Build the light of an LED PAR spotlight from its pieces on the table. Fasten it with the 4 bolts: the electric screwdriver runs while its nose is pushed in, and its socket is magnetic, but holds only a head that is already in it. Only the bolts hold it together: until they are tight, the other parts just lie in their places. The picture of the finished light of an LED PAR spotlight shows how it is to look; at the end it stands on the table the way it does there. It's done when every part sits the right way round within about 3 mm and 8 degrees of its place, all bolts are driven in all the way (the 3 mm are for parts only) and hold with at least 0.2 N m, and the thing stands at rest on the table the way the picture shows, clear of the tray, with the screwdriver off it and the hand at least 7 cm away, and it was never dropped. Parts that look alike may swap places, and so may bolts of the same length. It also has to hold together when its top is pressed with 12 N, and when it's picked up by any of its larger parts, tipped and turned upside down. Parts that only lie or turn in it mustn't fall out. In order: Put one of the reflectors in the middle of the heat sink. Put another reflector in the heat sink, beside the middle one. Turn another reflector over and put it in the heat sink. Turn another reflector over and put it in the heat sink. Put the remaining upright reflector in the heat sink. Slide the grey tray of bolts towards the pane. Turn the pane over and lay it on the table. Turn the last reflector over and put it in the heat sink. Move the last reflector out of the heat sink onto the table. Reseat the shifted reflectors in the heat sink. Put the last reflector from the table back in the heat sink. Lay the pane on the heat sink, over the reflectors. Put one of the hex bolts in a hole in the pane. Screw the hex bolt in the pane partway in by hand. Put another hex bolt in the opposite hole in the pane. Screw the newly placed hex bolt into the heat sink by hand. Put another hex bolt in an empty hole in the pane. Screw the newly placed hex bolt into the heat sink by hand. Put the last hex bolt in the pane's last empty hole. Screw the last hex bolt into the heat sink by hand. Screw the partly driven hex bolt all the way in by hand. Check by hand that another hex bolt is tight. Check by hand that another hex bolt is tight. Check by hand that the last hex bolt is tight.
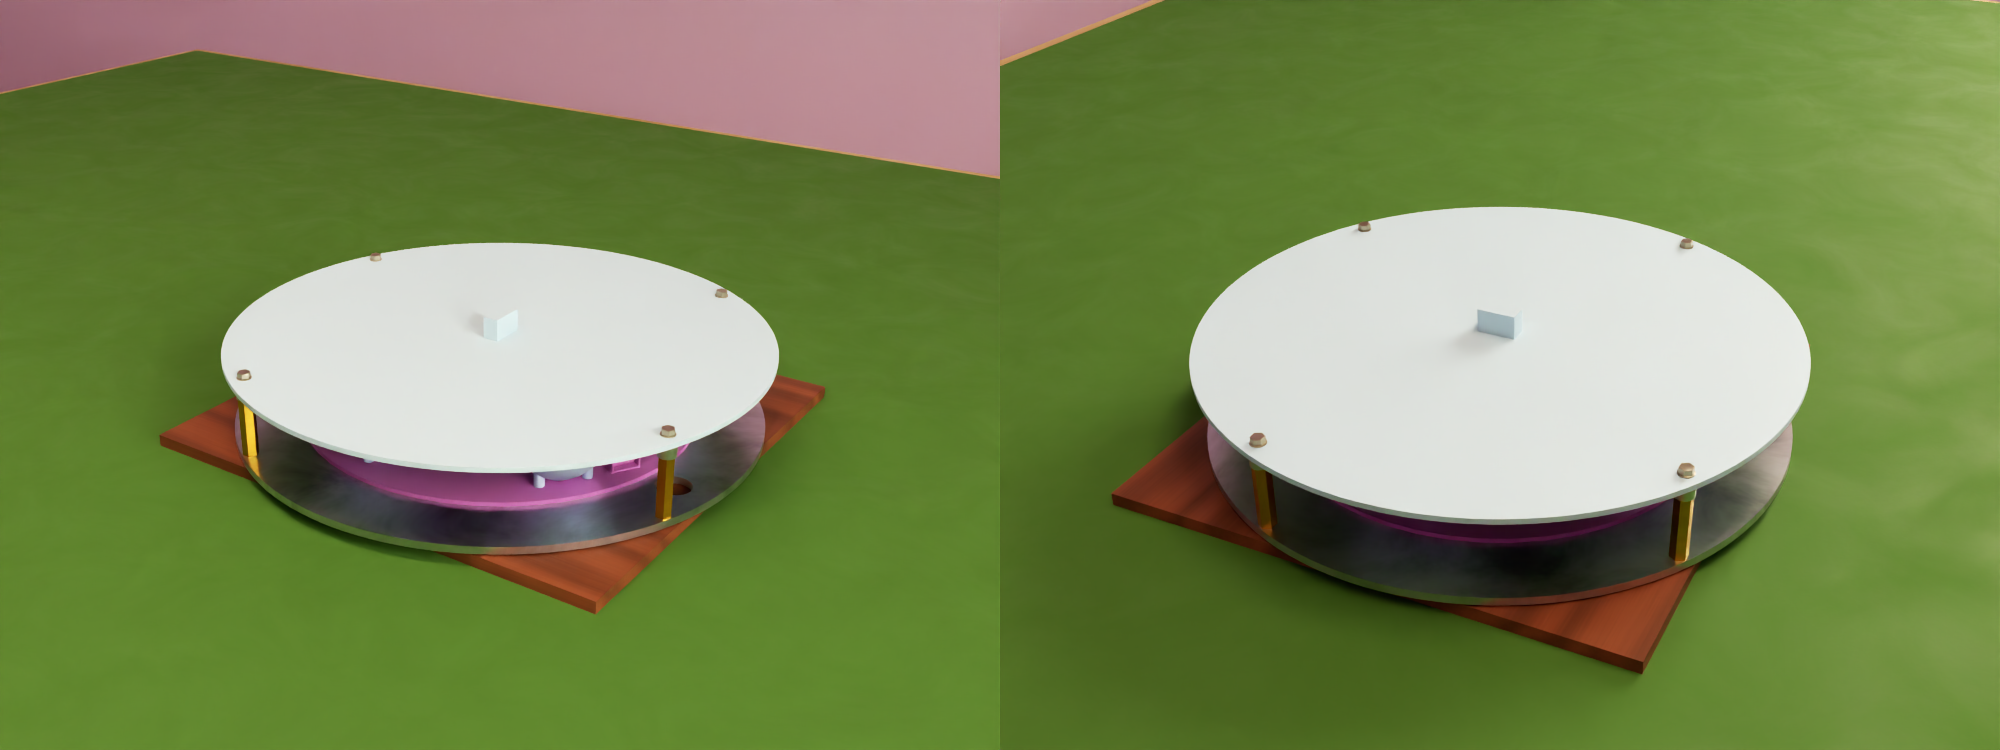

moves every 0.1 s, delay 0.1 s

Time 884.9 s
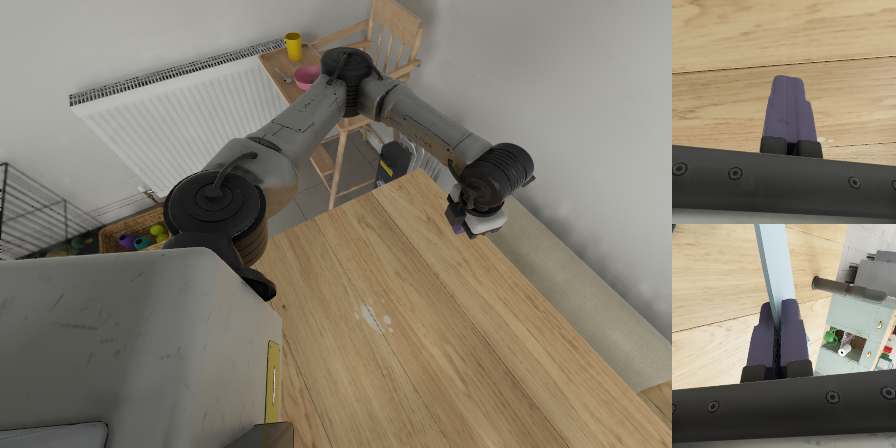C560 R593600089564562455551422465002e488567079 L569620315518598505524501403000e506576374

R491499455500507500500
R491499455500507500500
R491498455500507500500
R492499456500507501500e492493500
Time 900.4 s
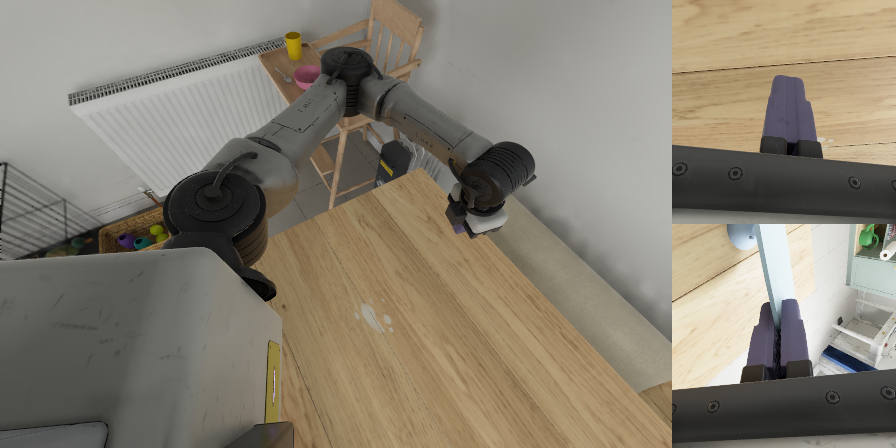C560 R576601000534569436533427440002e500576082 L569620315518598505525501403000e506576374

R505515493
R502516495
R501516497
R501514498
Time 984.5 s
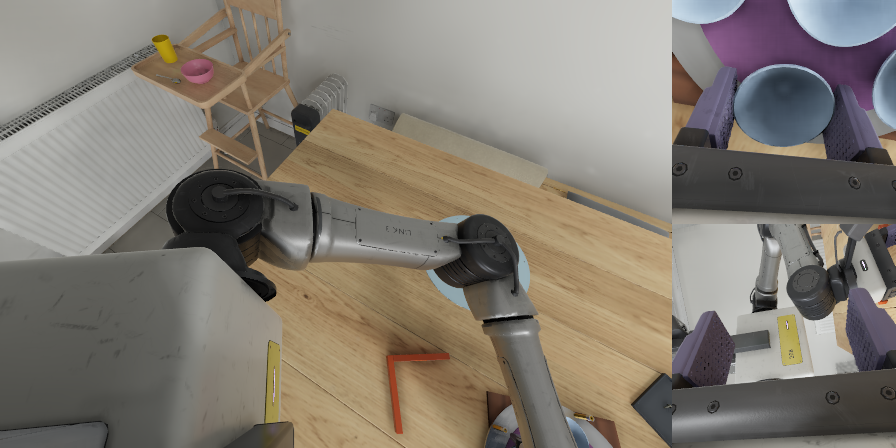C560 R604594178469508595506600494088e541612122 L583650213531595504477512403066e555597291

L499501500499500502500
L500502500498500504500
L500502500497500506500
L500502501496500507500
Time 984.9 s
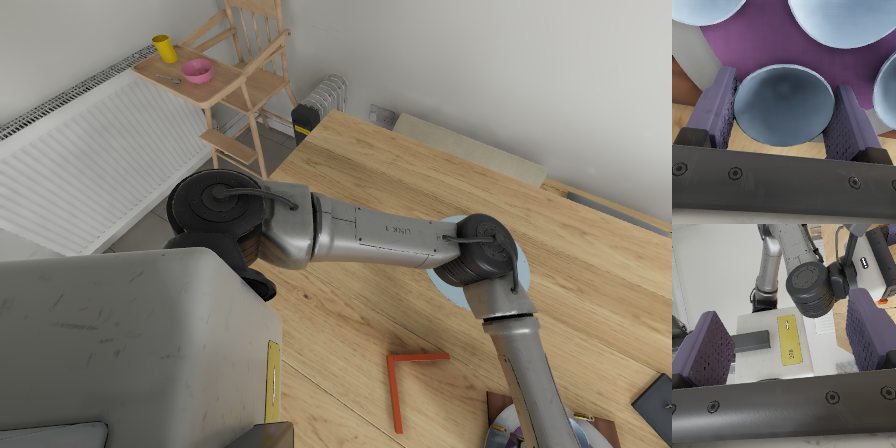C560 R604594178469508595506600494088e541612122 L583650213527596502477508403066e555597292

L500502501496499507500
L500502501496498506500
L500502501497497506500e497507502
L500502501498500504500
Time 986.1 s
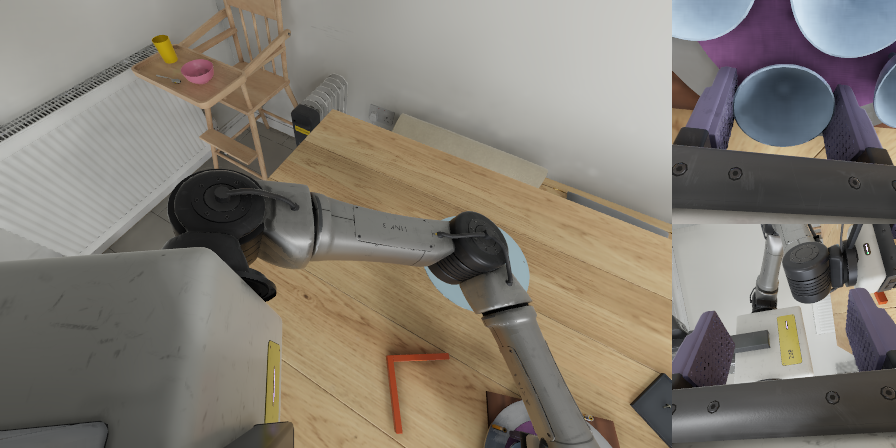C560 R604594178469508595506600494088e540612122 L583651213516599496475500403066e554600294

hold
hold
hold
hold
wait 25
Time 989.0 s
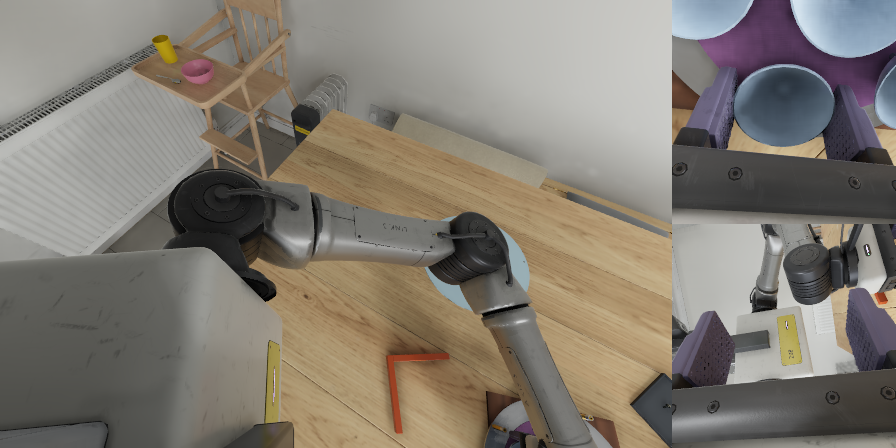C560 R604594178469508595506600494088e540612122 L583651213517598496475500403066e554600294

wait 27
L499502500500500500514
L499502500500500500510
hold
hold
hold
L500500500
hold
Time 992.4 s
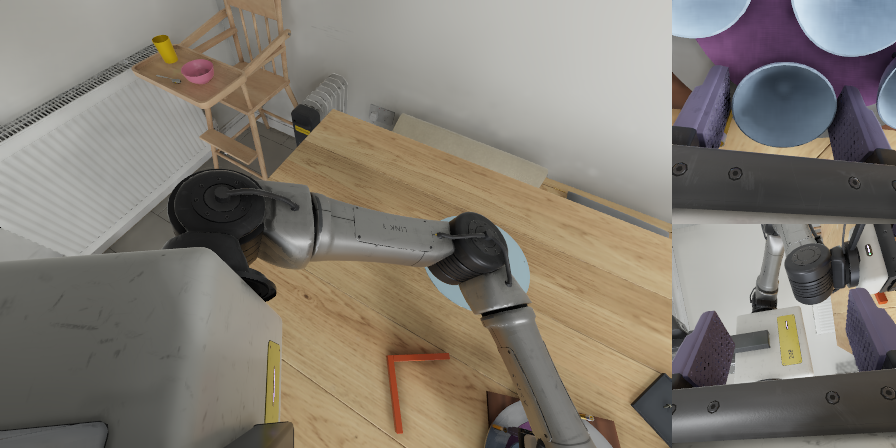C560 R604594178469508595506600494088e541612122 L583652213517598496475500403076e554600294

L501491500
L502482499500499501460
L507471495501499502460
L513465489501499504460
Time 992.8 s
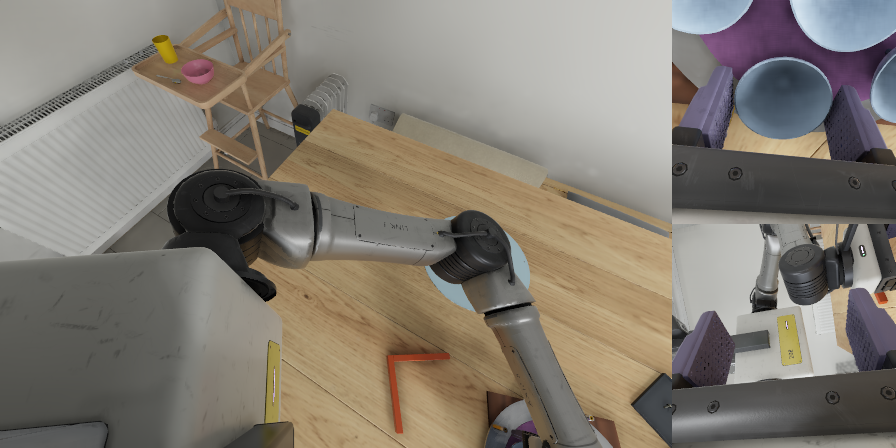C560 R604594178469508595506600494088e541612122 L584647213516599496476500403067e556596293

L521465484501499506490
L525472483501498507490
L522481486502498506490
L518486490501499504500
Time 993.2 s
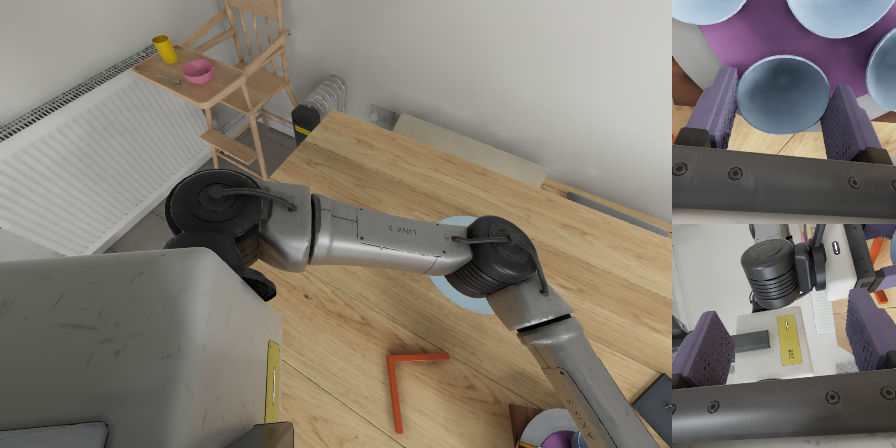C560 R604594178469508595506600494088e541612122 L591635207507600499478500402066e557589282

L513491493501499503500
L510493496500499502500
L507495497
L506497498500500500500
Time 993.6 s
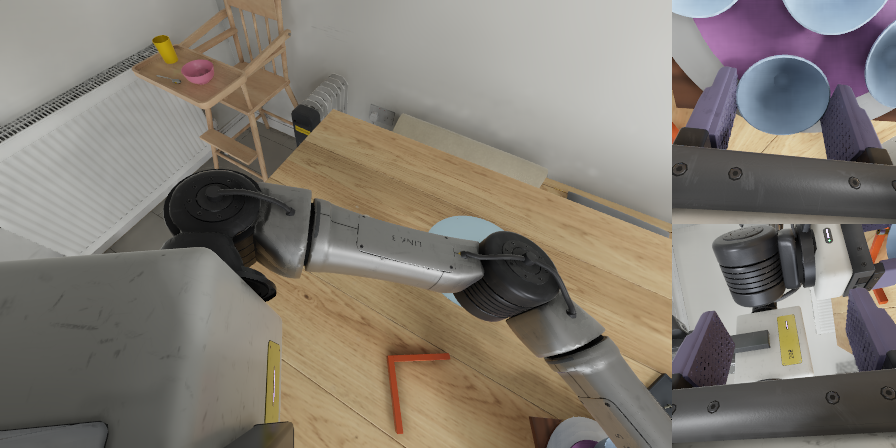C560 R604594178469508595506600494088e541612122 L596632205502600500479501402066e557586277

L505497498
L504497498500500500500
hold
hold
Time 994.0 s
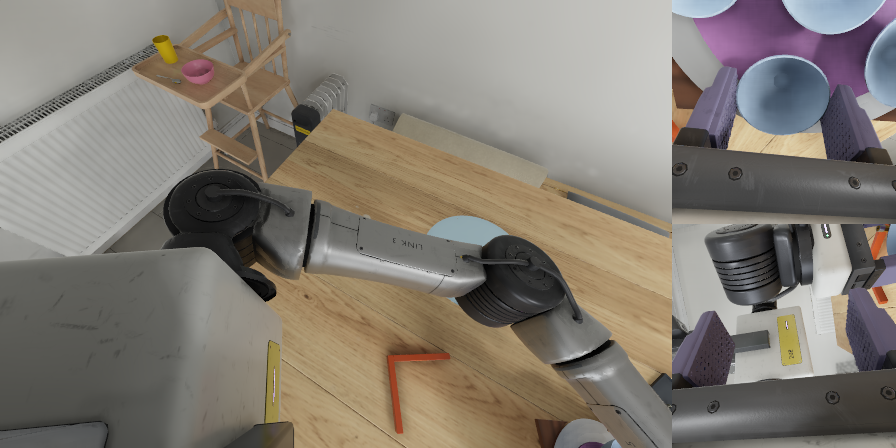C560 R604594178469508595506600494088e541612122 L597632204501600501479501402066e557586275

L501498500500499500500
hold
hold
L501499499
hold
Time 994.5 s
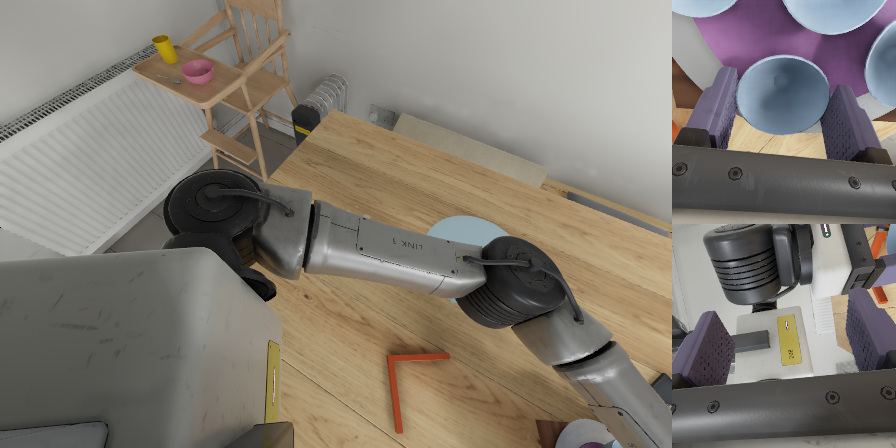C560 R604594178469508595506600494088e541612122 L597632204501600501480501402066e557586275

hold
hold
hold
hold
hold
hold
hold
hold
hold
hold
hold
hold
L501498500
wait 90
L500499500
L499500501
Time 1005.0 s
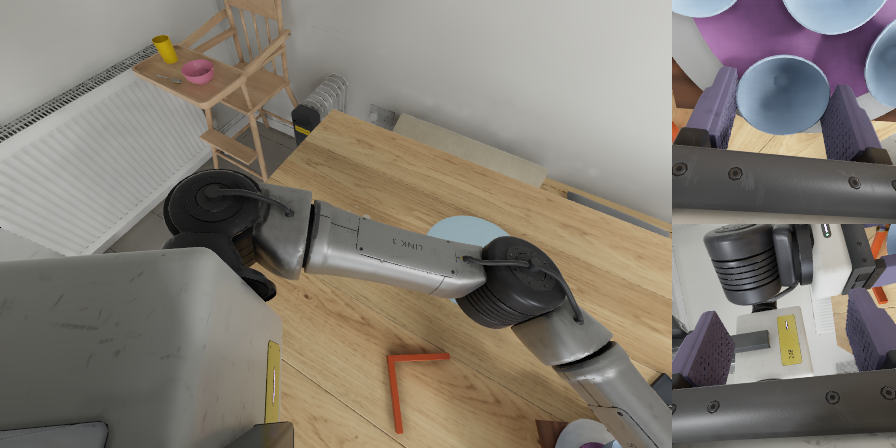C560 R604594178469508595506600494088e541612122 L597632204501600501480501402066e557586275

L497501502499501499500
L495502504499501498500
L493504505499501498500
L491506507499500497500
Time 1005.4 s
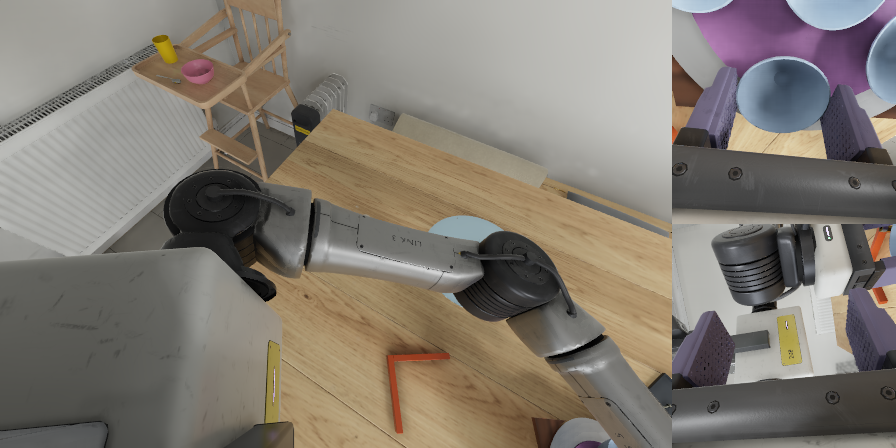C560 R604594178469508595506600494088e541612122 L595633205504600499479500402066e557587279

L490506508499500497500
L489506508500501497500
L490506507499501497500e499509514
L489508507499501496500
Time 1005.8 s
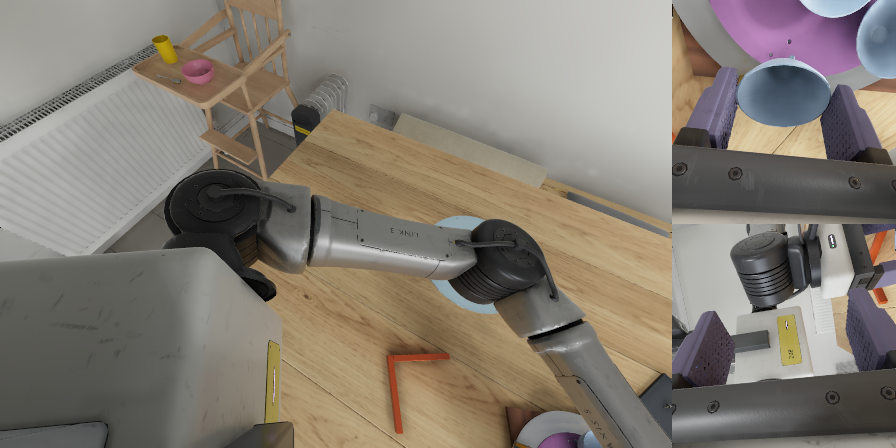C560 R604594178469508595506600494088e540612122 L591636208509600498478500402066e557590286

L488508508499500496500
L489507508499500497500
L489508507499501497500
L489509507499501497500
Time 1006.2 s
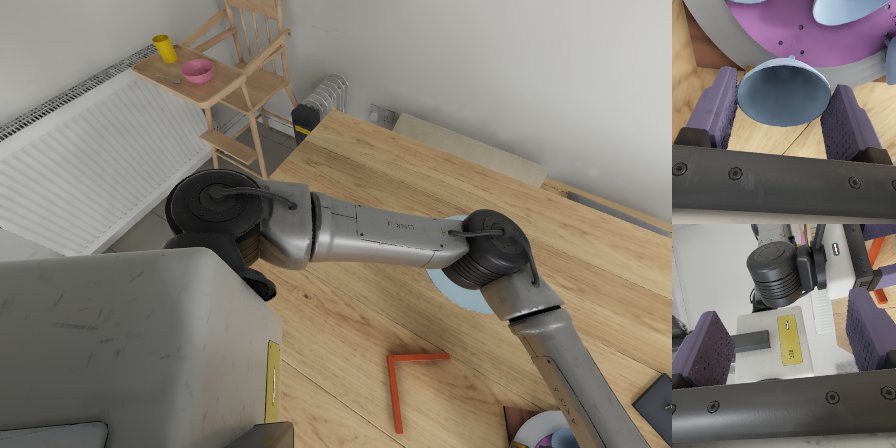C560 R604593178469508595506600494088e541612122 L586639211514599496477500403066e557593292

L490511506499501497500
L494513504
L497511502
L499509502
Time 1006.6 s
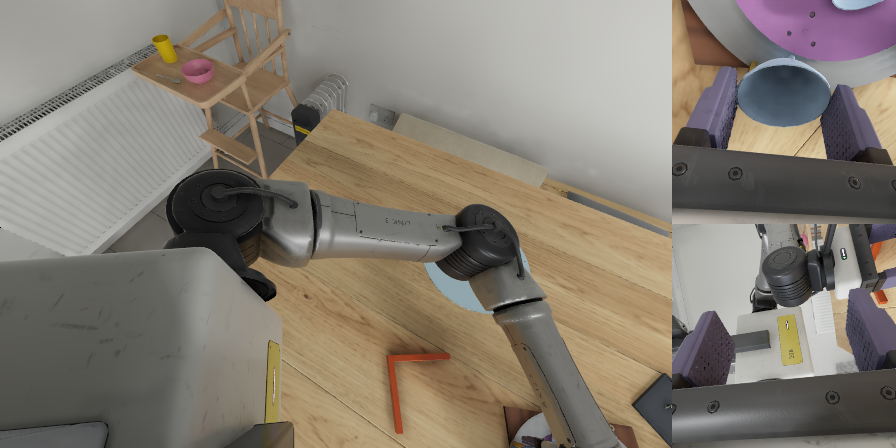C560 R604593178469508595506600494088e541612122 L583643213517598495476499403066e556595295

L500509503
L500509504
L501510504501499500500
L501510505
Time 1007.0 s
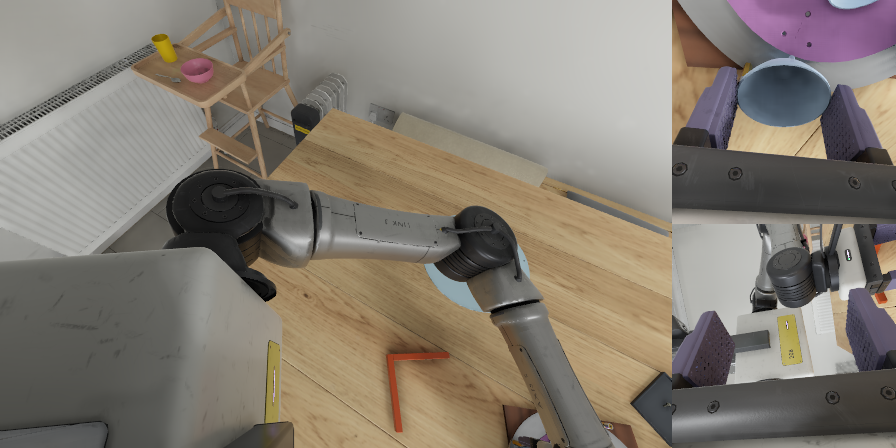C561 R604593178469508595506600494088e541612122 L583644212518598494476498403066e555596295

L501510506
L501510507
L501510507
hold
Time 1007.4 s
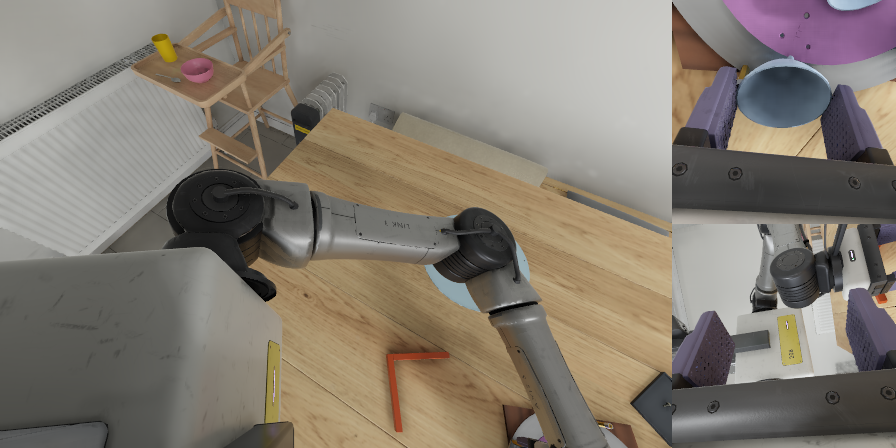C561 R604593178469508595506600494088e541612122 L583646212518598494476498403066e555597294

hold
hold
hold
hold
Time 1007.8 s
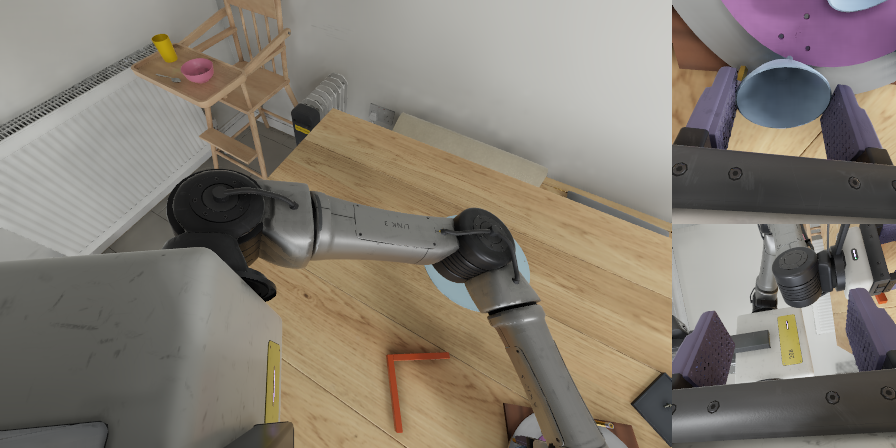C561 R604593178469508595506600494088e541612122 L583646212518598495476499403066e555597294

hold
hold
hold
hold
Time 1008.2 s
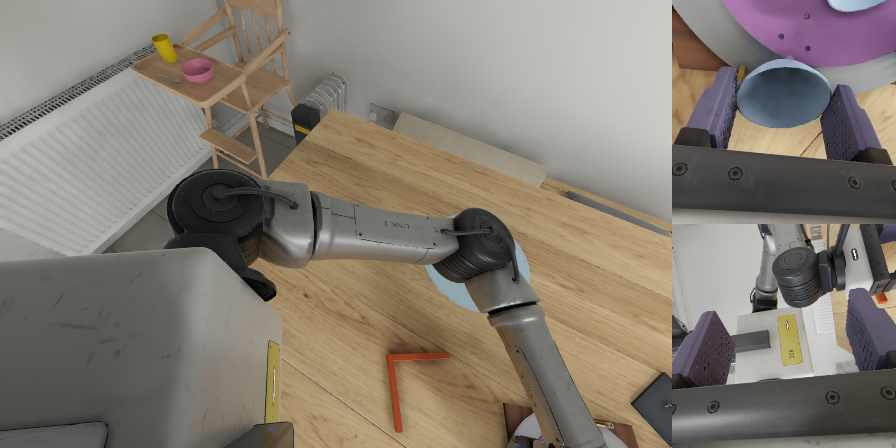C560 R604593178469508595506600494088e541612122 L583646212518598495476499403066e555597294

hold
hold
hold
hold
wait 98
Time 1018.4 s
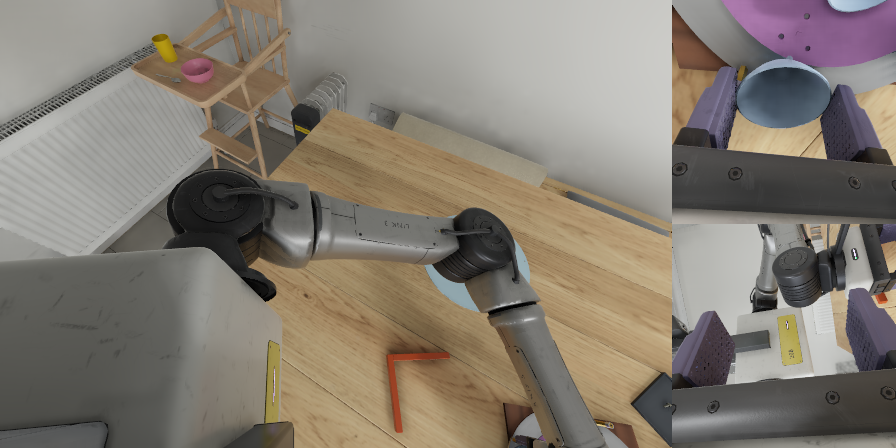C560 R604593178469508595506600494088e541612122 L583646212518598495476499403066e555597294

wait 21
L501504505
L501502505
L501499505
L501496505
L501492503
L501488502
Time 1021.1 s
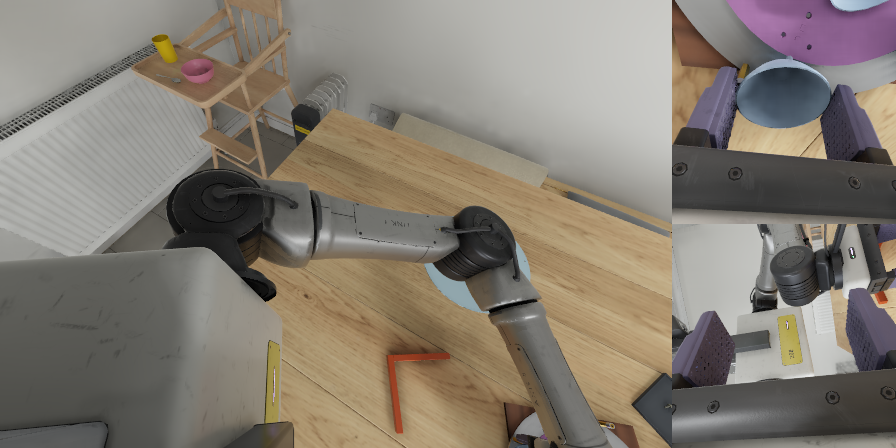C560 R604593178469508595506600494088e541612122 L583644213517598495477499403066e556596295

L500484500
L498483500
L497484500
L497486501
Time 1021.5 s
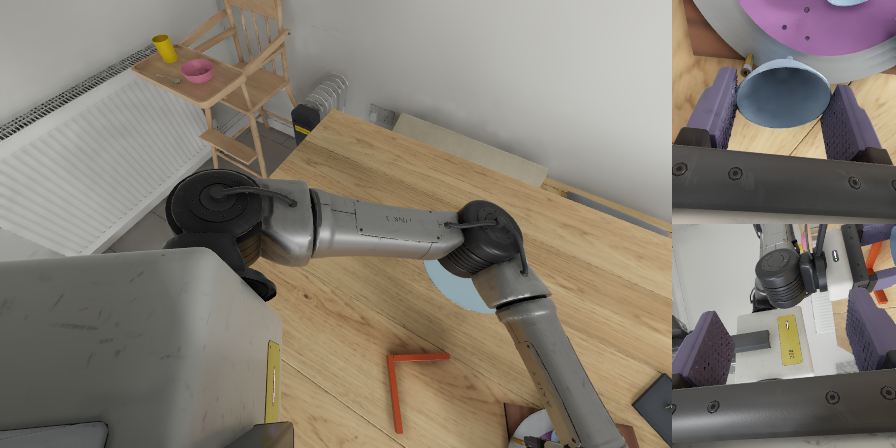C560 R604593178469508595506600494088e541612122 L583638213517598495477499403066e557592295

L498487501
L498489500
L499492500
L499495500
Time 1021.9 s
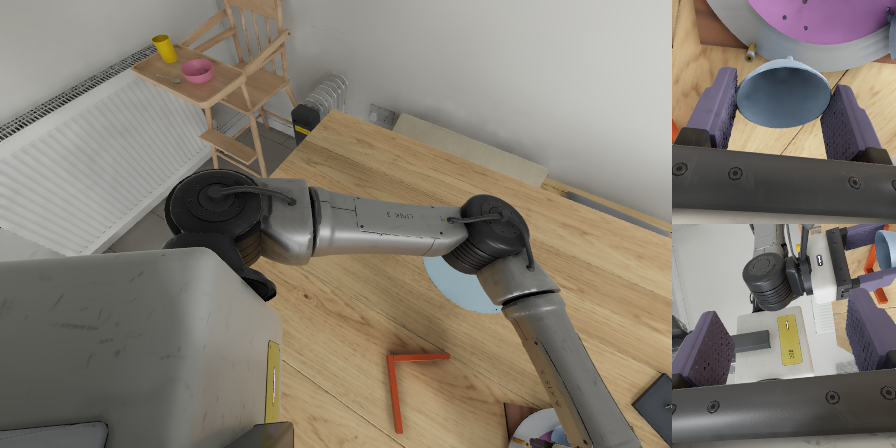C560 R604593178469508595506600494088e541612122 L582633214517598495477499403066e557590296

L499496500
L499497500e499502500
L499497500
hold
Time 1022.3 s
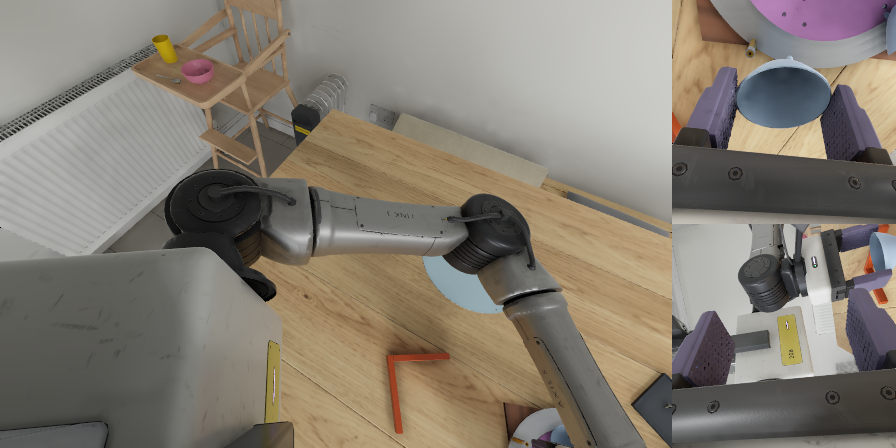C560 R604594178469508595506600494088e541612122 L581632214517598495477499403066e557591296

L500500500
hold
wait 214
L496498499500500501500
L487495495500500503500
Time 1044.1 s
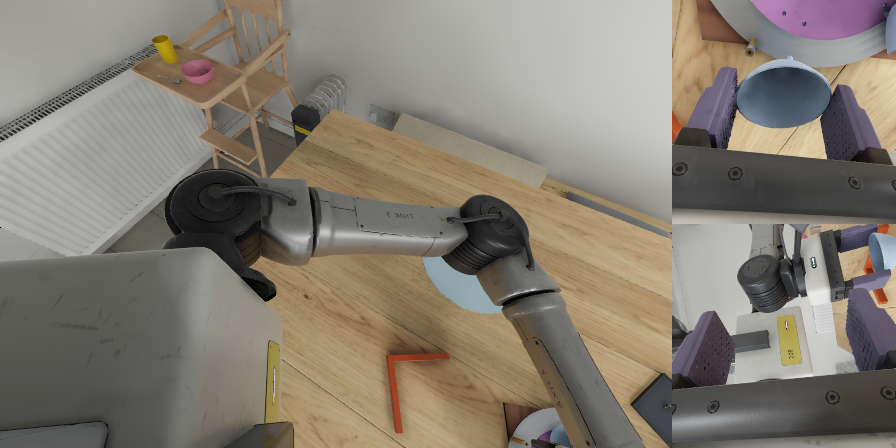C560 R604594178469508595506600494088e541612122 L581632213517598495477499403066e557590296

L475492491500500506500
L463492487500500509500
L456498486500500511500
L456513487499500512500
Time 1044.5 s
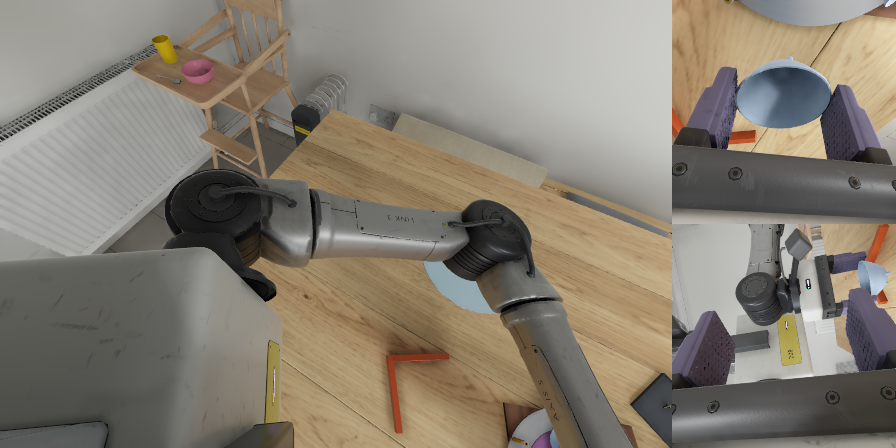C560 R604594178469508595506600494088e541612122 L567630209506600495477497403066e557592292

L460527489499500512500
L464536490500500510500
L472535492500500508500e491528493
L485529496
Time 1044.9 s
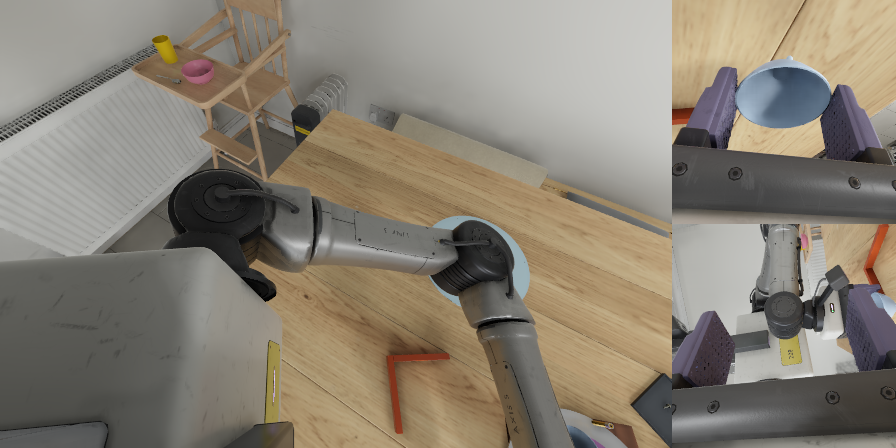C560 R604594178469508595506600494088e541612122 L552642205491600495478493403066e554602289

L495522499500500502500
L500515500
L500511500
L500507500
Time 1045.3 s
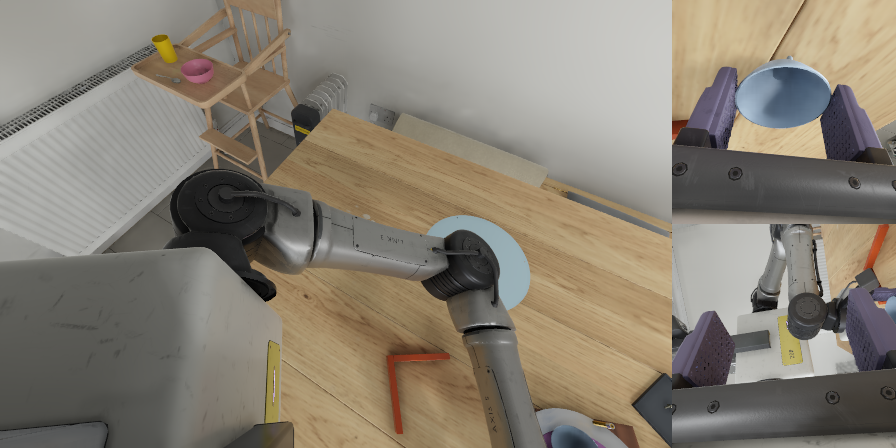C560 R604593178469508595506600494088e541612122 L551649205490599495478493403066e552606289

L501505500
L501504500
L501503500
L500501500
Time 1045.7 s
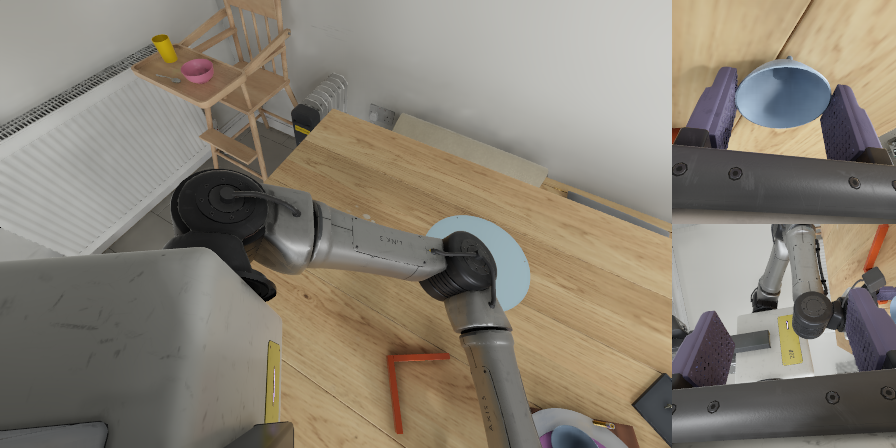C560 R604593178469508595506600494088e541612122 L551651205490599495478493403066e552606289

L500501500
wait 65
L500501500500500500522
hold
hold
hold
hold
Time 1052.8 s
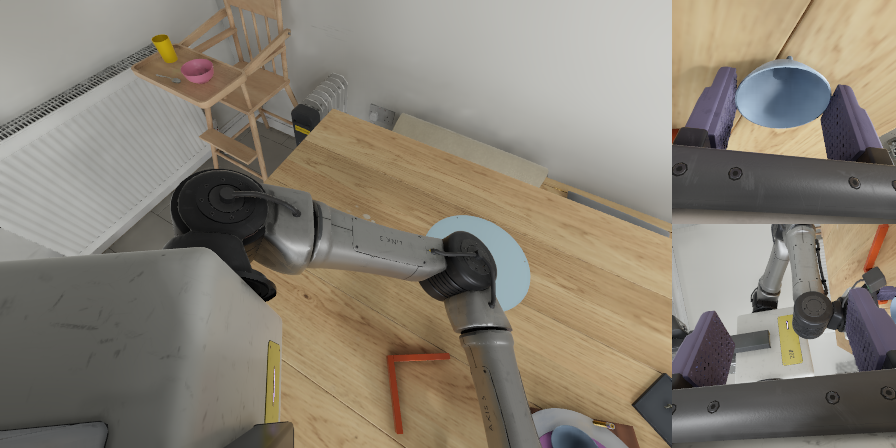C560 R604593178469508595506600494088e541612122 L551651204490599495478493403076e552606289

hold
hold
hold
L500497500
L500488500
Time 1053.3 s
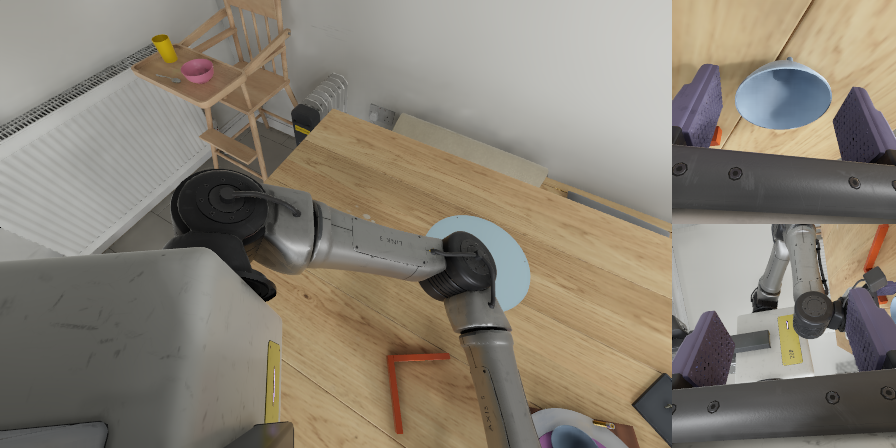C560 R604593178469508595506600494088e541612122 L551651205490599495478493403088e552606289

L501478500
L501473500
L500476501
L500485501
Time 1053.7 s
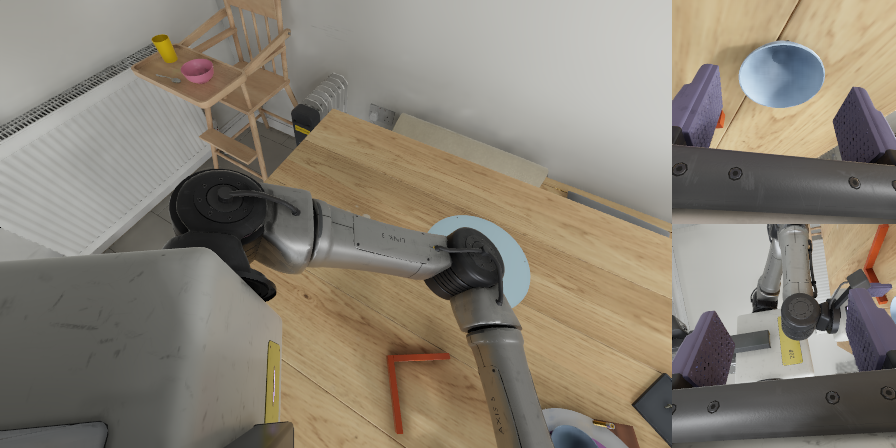C560 R604593178469508595506600494088e541612122 L551642205490599495478493403088e554601289

hold
hold
hold
hold
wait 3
